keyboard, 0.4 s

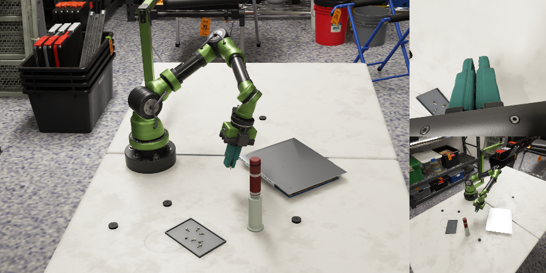R 36 925 1566, -28 96 -7, 91 29 30, 6. Camera 1019, -2 47 88, 100 4 0

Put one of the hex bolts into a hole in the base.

> d9 r22 w12 k2 q14 j7 x2
